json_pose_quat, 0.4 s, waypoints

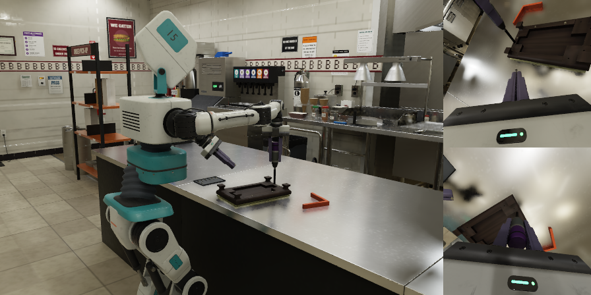R 604 -147 164, 1 0 -100, 71 -71 1, 33. L 484 35 112, 56 -51 -65, -82 -40 -40, 2. Base. Camera -668 -1424 588, 58 79 -20, 80 -60 0
{"right": {"position": [0.604, -0.147, 0.164], "rotation": [0.003, 0.924, 0.383, 0.002], "gripper": 0.033}, "left": {"position": [0.484, 0.035, 0.112], "rotation": [0.039, 0.725, -0.546, 0.418], "gripper": 0.002}, "base": [0.000, 0.000, 0.000]}

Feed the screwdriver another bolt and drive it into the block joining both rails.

{"right": {"position": [0.605, -0.147, 0.157], "rotation": [0.000, 0.924, 0.383, 0.000], "gripper": 0.000}, "left": {"position": [0.484, 0.035, 0.111], "gripper": 0.000}}
